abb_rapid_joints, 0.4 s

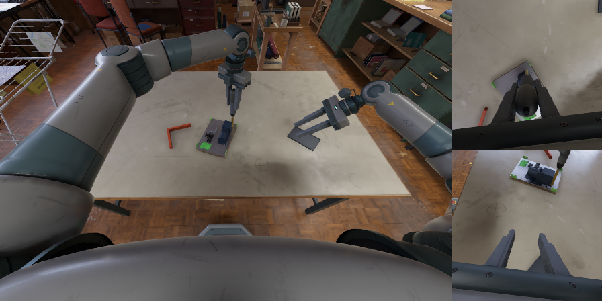R joints 41 63 -40 99 -75 75 -61, 568 -332 133, 8 64 -76, 99 -11 1, 50. L joints 89 5 -89 68 -92 90 21, 688 -42 173, 1 0 -100, -66 -75 0, 34. Torso joints 689. Base. Head -1 56. Camera 126 -3 641, 55 0 -84, -1 -100 0
T_ROB_R: MoveAbsJ [41.4,63.4,-40.3,99.2,-74.6,75.3,-61.1], vmax, fine, tool0;
T_ROB_R: g_MoveTo 50.3;
T_ROB_L: MoveAbsJ [88.5,5.1,-89.0,67.9,-92.2,89.9,21.0], vmax, fine, tool0;
T_ROB_L: g_MoveTo 34.2;
Set_torso [688.9];
Set_base [0.0,0.0,0.0];
Set_head [-0.5,56.5];

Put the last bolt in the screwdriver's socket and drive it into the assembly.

T_ROB_R: MoveAbsJ [41.4,63.4,-40.3,99.1,-74.6,75.4,-61.1], vmax, fine, tool0;
T_ROB_L: MoveAbsJ [88.1,5.0,-89.1,67.5,-92.1,89.8,20.6], vmax, fine, tool0;
T_ROB_L: g_MoveTo 24.4;
Set_base [0.1,0.1,0.0];
Set_head [-0.7,56.5];
